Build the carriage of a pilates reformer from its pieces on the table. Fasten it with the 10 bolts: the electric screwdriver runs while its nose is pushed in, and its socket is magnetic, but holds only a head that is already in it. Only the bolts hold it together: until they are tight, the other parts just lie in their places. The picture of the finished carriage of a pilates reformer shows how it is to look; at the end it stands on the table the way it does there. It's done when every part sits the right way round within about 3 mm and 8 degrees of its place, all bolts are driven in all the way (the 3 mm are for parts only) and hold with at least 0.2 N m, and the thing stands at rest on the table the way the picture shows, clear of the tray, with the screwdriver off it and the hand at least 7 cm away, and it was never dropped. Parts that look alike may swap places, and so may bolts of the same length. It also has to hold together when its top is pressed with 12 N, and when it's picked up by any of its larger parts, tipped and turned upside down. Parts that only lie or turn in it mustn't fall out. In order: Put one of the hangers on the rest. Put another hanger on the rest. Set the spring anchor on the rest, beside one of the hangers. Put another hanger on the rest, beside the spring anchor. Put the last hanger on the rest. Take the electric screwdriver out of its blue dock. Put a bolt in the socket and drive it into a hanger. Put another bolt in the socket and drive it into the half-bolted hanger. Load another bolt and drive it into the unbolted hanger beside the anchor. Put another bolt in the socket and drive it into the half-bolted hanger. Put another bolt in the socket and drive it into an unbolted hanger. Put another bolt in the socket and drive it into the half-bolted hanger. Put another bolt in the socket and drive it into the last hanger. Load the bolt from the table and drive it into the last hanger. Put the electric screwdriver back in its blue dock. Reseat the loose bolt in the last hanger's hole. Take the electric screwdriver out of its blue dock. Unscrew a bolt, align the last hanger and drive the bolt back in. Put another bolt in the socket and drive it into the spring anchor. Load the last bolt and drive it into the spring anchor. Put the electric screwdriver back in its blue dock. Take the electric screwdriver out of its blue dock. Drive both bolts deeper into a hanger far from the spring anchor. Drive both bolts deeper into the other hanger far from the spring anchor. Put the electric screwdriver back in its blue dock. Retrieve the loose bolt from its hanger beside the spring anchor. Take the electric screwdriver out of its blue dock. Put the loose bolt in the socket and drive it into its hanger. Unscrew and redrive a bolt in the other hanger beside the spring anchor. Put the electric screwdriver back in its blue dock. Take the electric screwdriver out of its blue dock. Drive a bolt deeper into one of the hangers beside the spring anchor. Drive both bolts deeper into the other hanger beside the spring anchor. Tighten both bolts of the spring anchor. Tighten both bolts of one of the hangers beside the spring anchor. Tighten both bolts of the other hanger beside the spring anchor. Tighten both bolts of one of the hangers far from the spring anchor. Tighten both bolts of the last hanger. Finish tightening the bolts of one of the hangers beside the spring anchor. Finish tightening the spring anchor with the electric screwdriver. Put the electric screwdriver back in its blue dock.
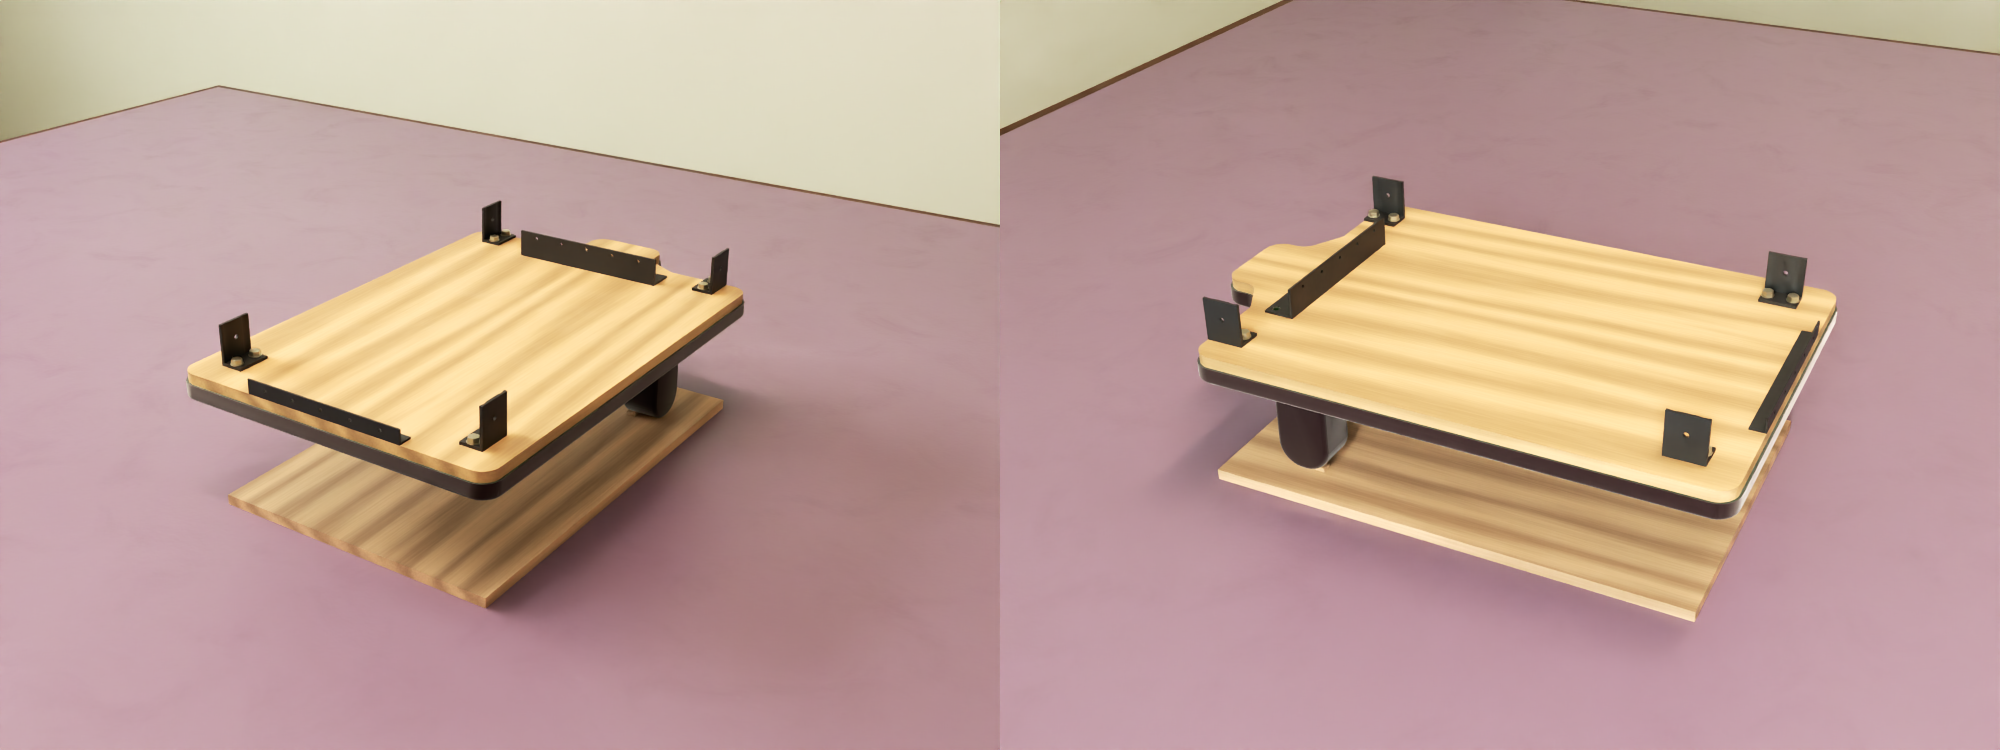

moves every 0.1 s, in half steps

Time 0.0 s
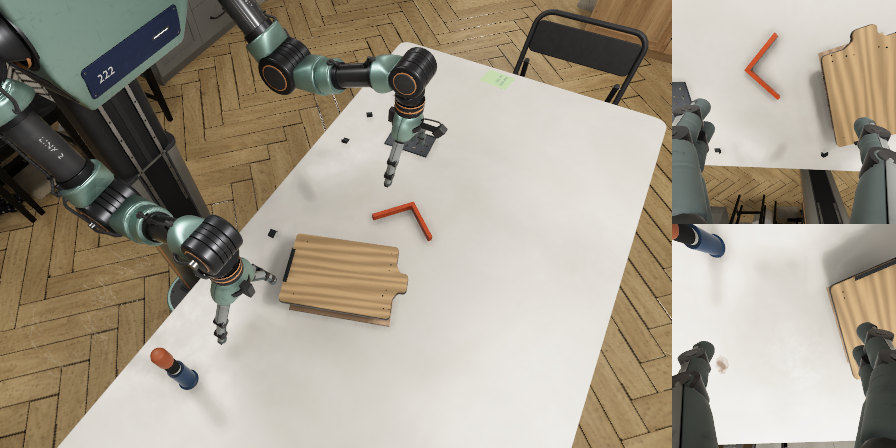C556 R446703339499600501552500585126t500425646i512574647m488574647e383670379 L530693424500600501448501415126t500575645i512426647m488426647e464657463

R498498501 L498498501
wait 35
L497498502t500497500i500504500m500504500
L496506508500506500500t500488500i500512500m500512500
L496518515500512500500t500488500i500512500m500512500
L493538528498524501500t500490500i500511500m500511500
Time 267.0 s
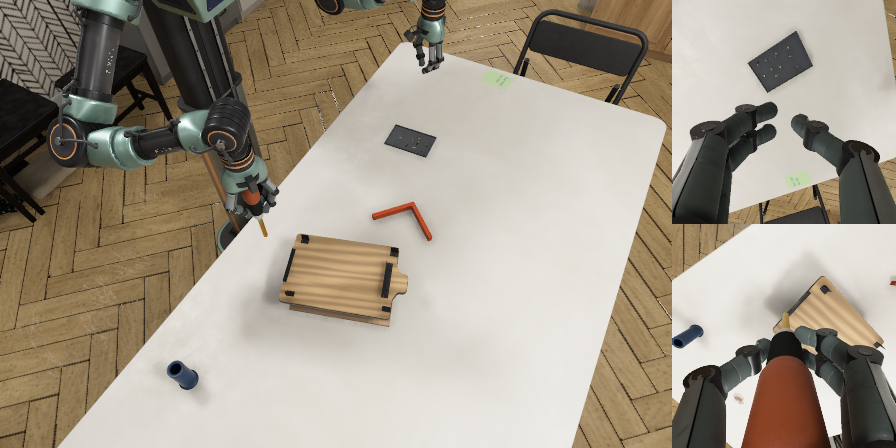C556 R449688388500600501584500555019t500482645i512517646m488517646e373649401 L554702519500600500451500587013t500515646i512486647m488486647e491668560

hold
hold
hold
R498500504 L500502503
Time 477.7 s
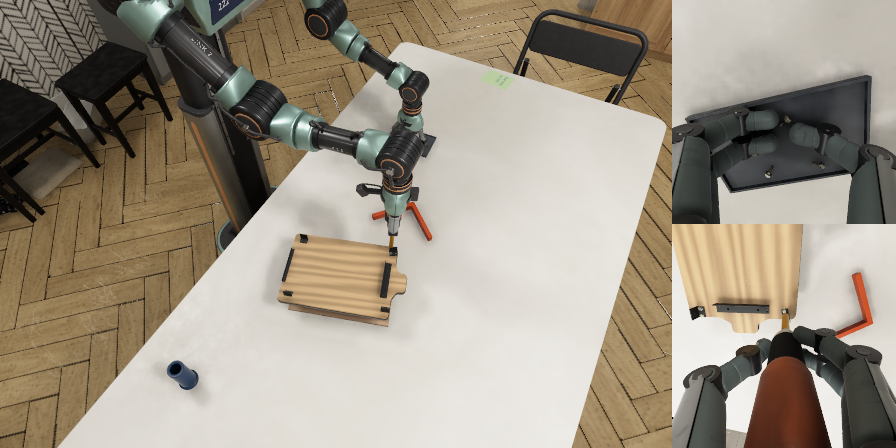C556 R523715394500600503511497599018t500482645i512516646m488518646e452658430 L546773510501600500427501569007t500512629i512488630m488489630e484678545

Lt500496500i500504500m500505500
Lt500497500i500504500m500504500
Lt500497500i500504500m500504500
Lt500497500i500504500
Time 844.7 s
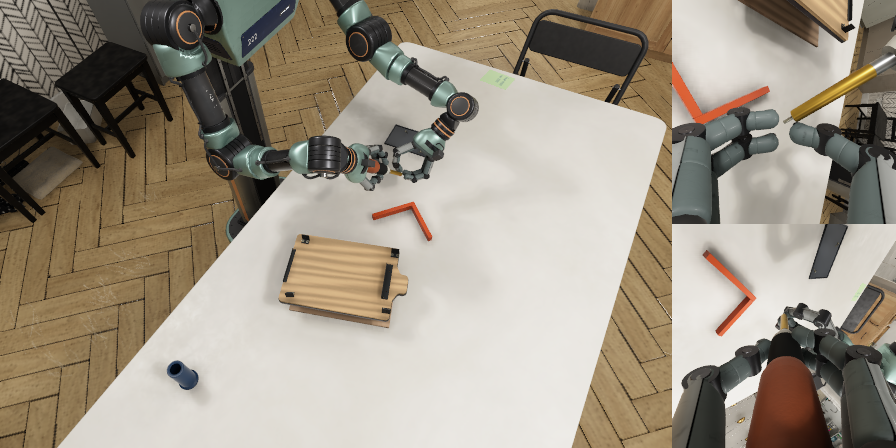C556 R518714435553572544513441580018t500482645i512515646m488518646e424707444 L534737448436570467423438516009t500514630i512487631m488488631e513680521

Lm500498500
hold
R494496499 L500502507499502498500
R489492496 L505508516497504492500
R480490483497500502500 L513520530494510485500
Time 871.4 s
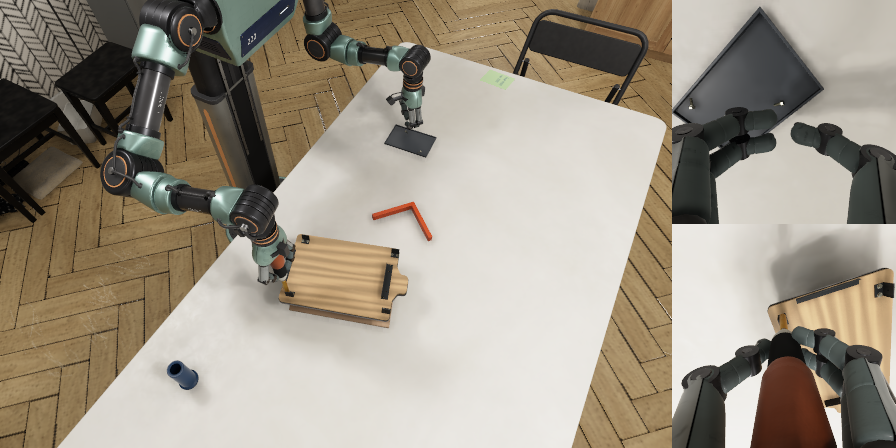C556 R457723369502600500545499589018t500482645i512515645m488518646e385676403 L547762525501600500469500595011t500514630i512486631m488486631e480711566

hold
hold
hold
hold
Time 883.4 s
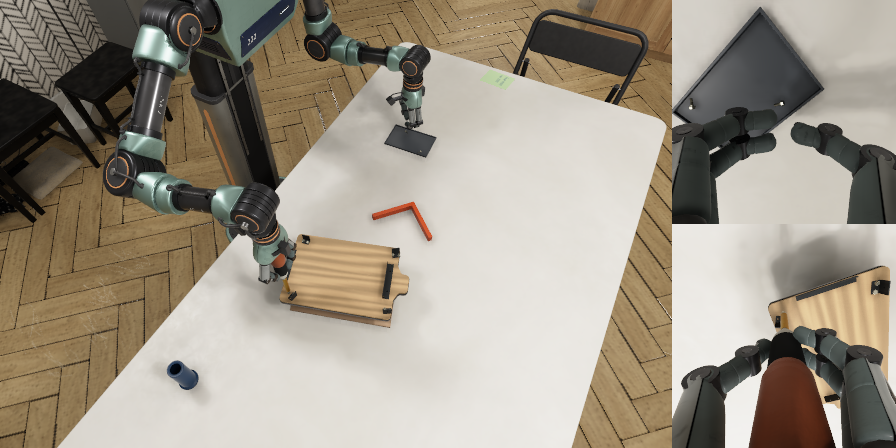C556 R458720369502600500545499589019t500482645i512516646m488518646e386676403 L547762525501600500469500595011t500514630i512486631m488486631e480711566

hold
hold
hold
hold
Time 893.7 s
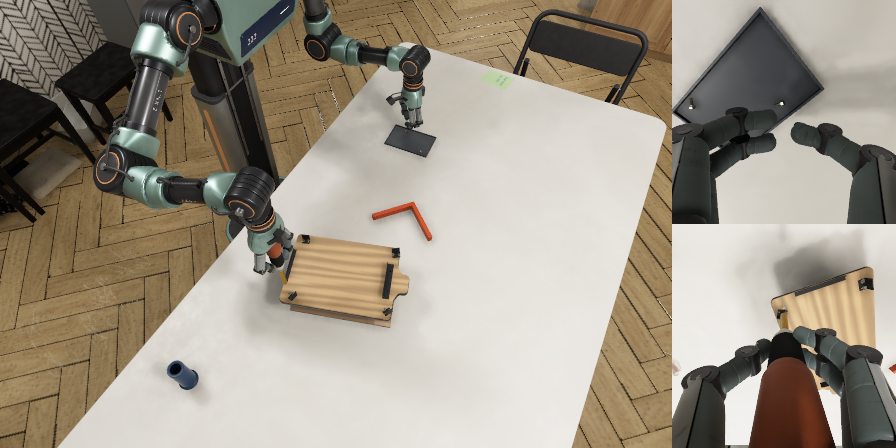C556 R458709368502600500545499589019t500482645i512516646m488518646e385669399 L547762525501600500469500595011t500514630i512486631m488486631e480711566

R500484503
hold
hold
hold
hold
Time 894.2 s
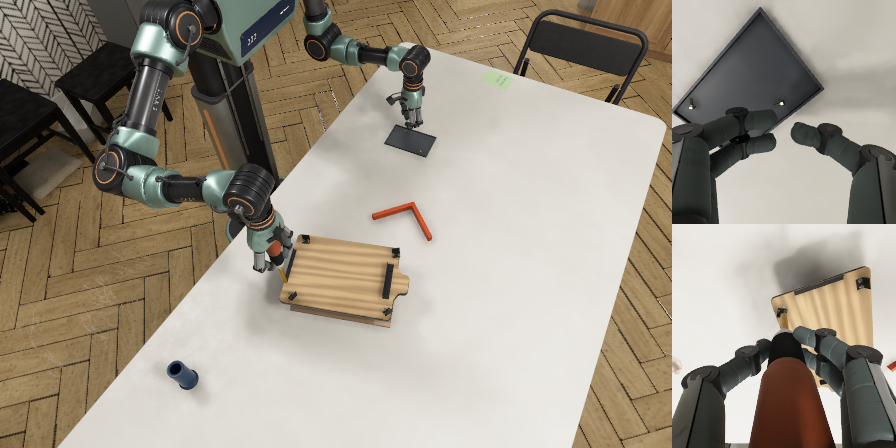C556 R458707368503600500545499589019t500482645i512516646m488518646e385669398 L547762525501600500469500595011t500514630i512486631m488486631e480711566

B499502500
B493511500
B485524500
B476537500
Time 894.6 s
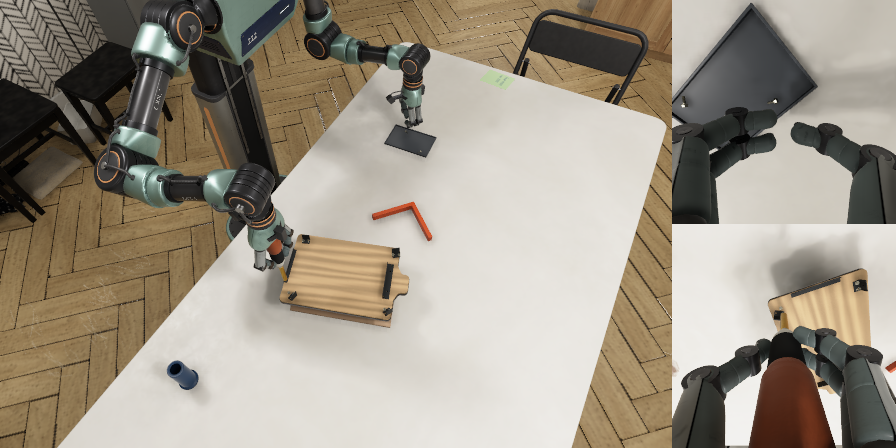C556 R458709372502600501545498589019t500482645i512516646m488518646e385668403 L547762529501600501469500595011t500514630i512486631m488486631e480711572

B471545500
B468550500
B471546500
B476538500
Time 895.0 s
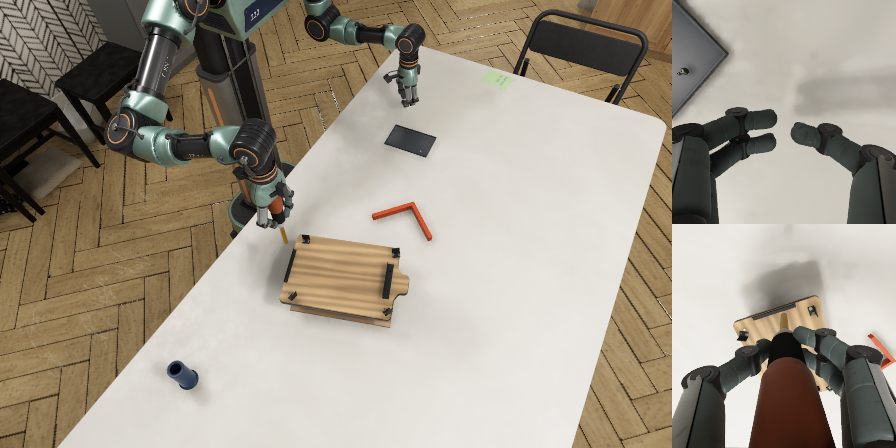C556 R457706397503600500545499589019t500482645i512516646m488518646e385668426 L546762554501600499469501595011t500514630i512486631m488486631e479711594

B484525500
B493511500
hold
hold
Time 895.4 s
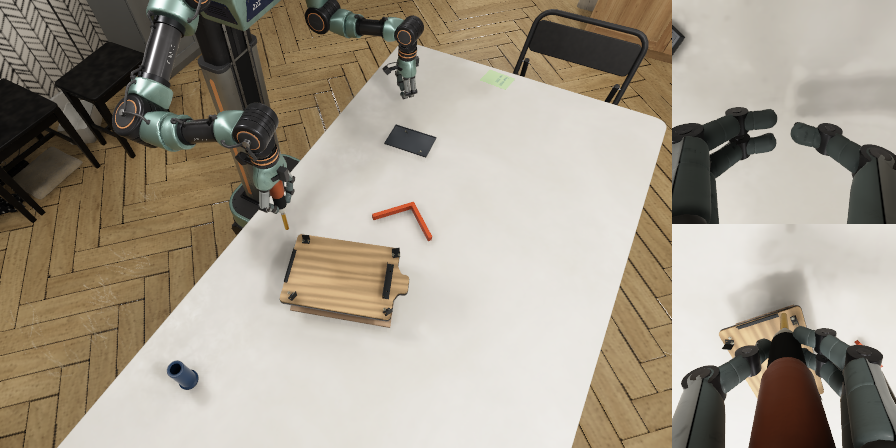C556 R457707405502600500545499589019t500482645i512516646m488518646e385669434 L546762561501600500469501595011t500514630i512486631m488486631e479711602

hold
L499498506
hold
hold
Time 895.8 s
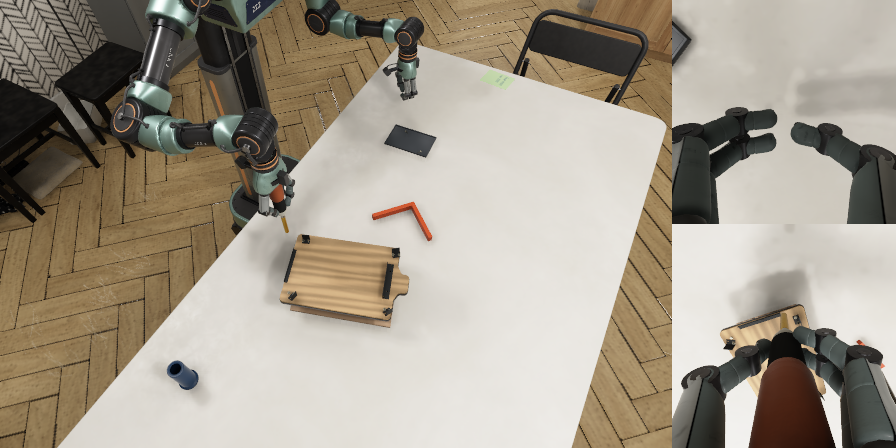C556 R457707404503600500545499589019t500482645i512516646m488518646e384669434 L546762560501600500469500595011t500514630i512486631m488486631e479711602

hold
hold
hold
hold
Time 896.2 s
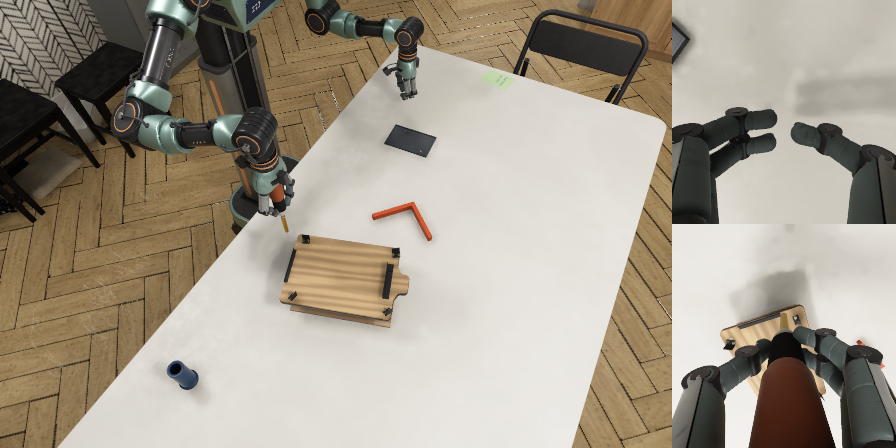C556 R457708403502600500545499589019t500482645i512516646m488518646e384669434 L546762560501600500469500595011t500514630i512486631m488486631e479711602

hold
R498496501500508500500
R500498493500520500500
R501498482499542498500
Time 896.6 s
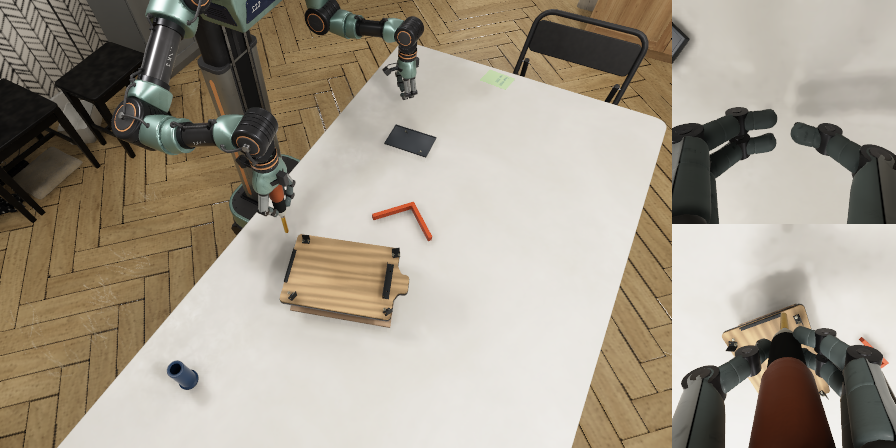C556 R457708403502600500551499586019t500482645i512516646m488518646e385669434 L546762561501600500469500595011t500514630i512486631m488486631e479711602

R501498474500566497500
R501498467500588497500
R500498463500602497500
R500498460501608494500
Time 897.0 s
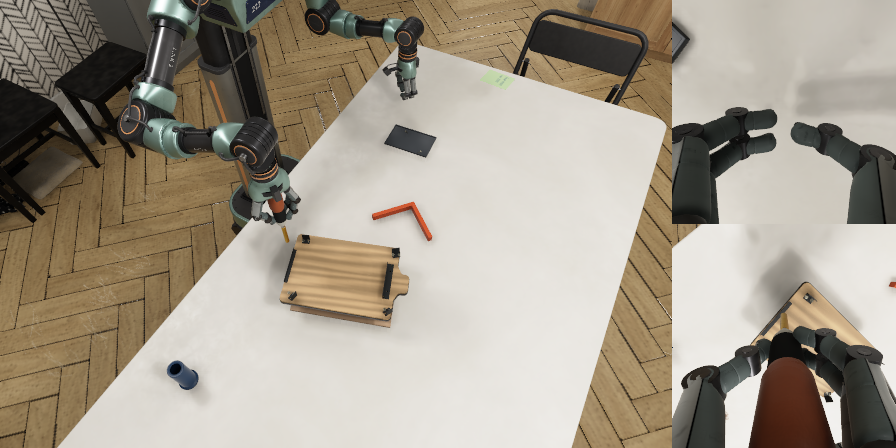C556 R458708396504600499589497545019t500482645i512516646m488518646e388670434 L546762560501600500469500595011t500514630i512486631m488486631e479711602

R500498460501612494500
R501498462502612496500
R503498463504610495500
R501500464504614495500
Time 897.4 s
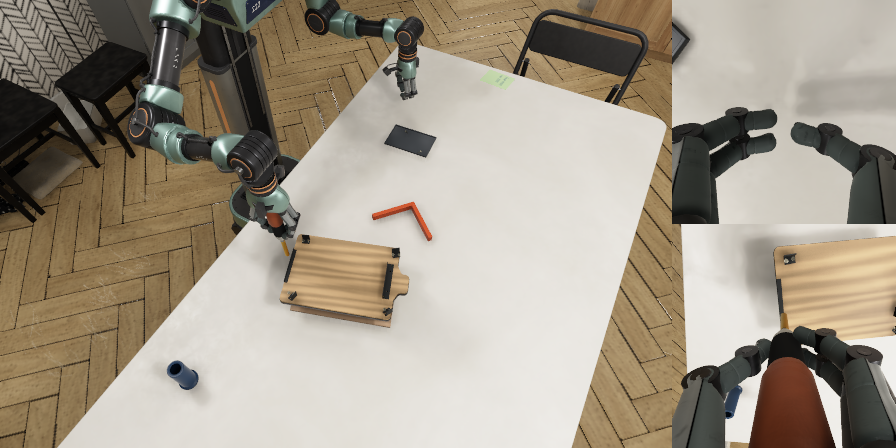C556 R458709387506600497594494468019t500482645i512516646m488518646e393672433 L546762560501600500469500595011t500514630i512486631m488486631e479711602

R499502468504612495500
R499502468505614496500
R500502470505614496500
R500504473505612496500
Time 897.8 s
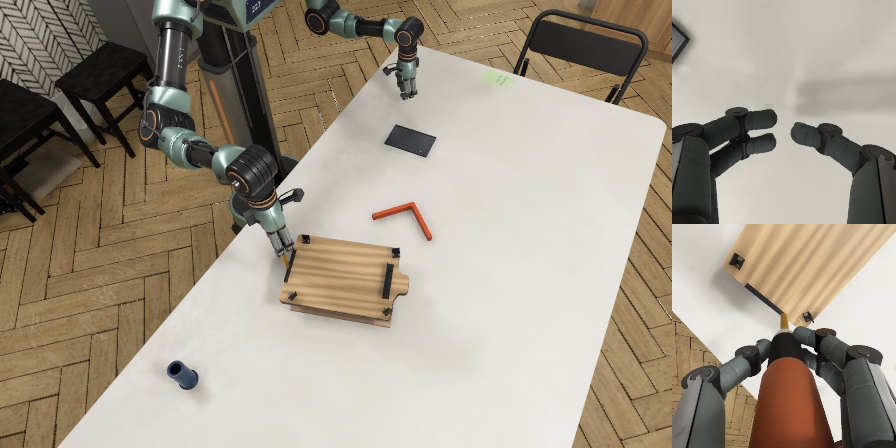C556 R458710380505600496543494410019t500482645i512516646m488518646e398673433 L546762560501600500469500595011t500514630i512486631m488486631e479711602

R498504474503614498500
R498504474503614498500
R498504477503612498500t500531484
R499506481506612498500
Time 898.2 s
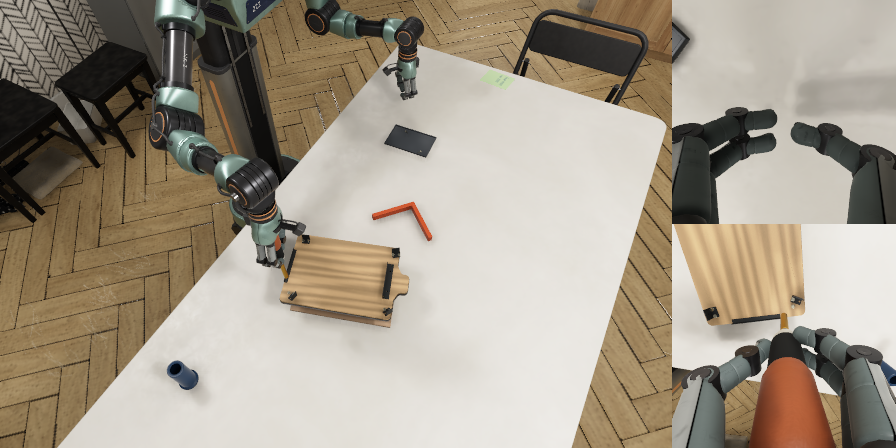C556 R458712374504600496464498407019t500482645i512516646m488518646e403673432 L546762560501600500469500595011t500514630i512486631m488486631e479711602

R498504484504612499500
R499506486504614499500
R500506487503614500500
R502506489504612502500
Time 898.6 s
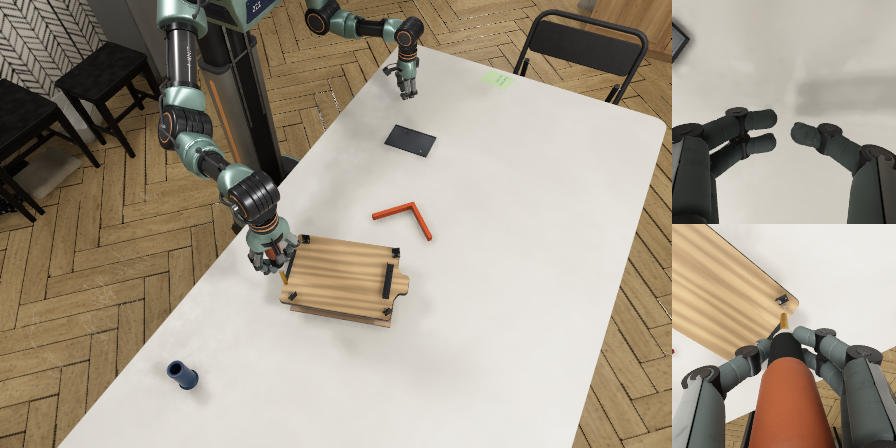C556 R458714370502600498408500460019t500482645i512516646m488518646e409672432 L546762560501600500469500595011t500514630i512486631m488486631e479711602

R503508490504612502500
R502508493504602502500
R504506495502594503500
R502502499502570503500
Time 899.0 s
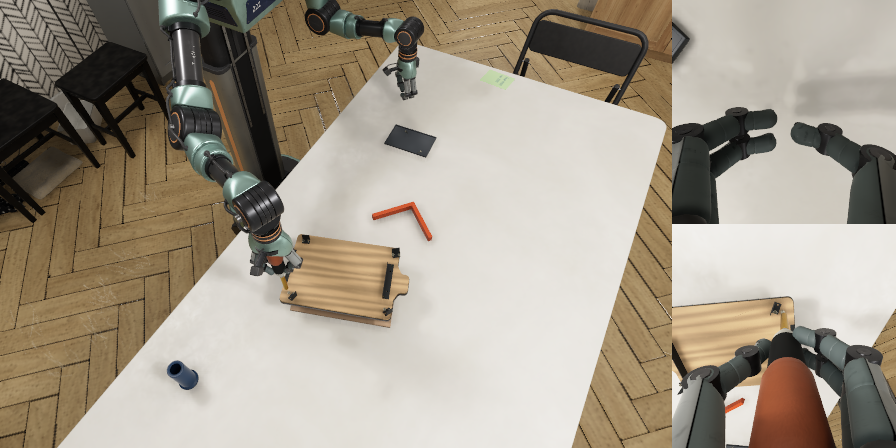C556 R459717368499600501405499531019t500482645i512516646m488518646e414671432 L546762560501600500469500595011t500514630i512486631m488486631e479711602

R501500502500550503500
R500496503500526503500
hold
hold
